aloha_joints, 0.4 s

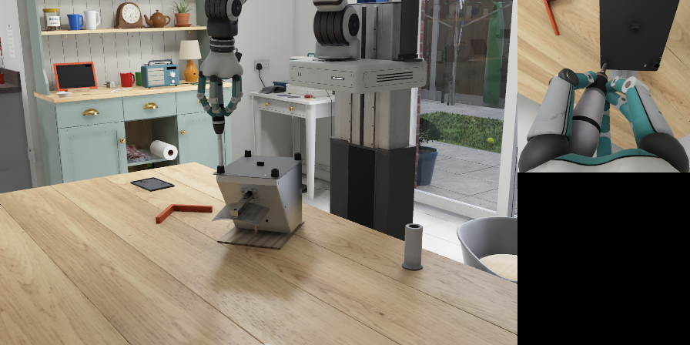R joints -21 32 97 -8 54 -46, 580 173 347, -1 -13 -99, 31 94 -12, 17, tips 0 -31 149, 15 -3 145, 6 6 140, -5 9 142, -17 3 145. Torso joints 835. Base. Camera 1339 1481 571, -54 -81 -24, -83 56 -2
[-0.371, 0.553, 1.696, -0.137, 0.949, -0.799, 0.11, 0.000, -0.031, 0.149, 0.015, -0.003, 0.145, 0.006, 0.006, 0.140, -0.005, 0.009, 0.142, -0.017, 0.003, 0.145, 0.835, 0.000, 0.000, 0.000]

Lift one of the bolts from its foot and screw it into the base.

[-0.374, 0.554, 1.694, -0.137, 0.950, -0.796, 0.01, -0.001, 0.003, 0.131, 0.002, -0.004, 0.139, -0.003, -0.001, 0.133, 0.004, -0.006, 0.130, 0.008, -0.017, 0.133, 0.835, 0.000, 0.000, 0.000]
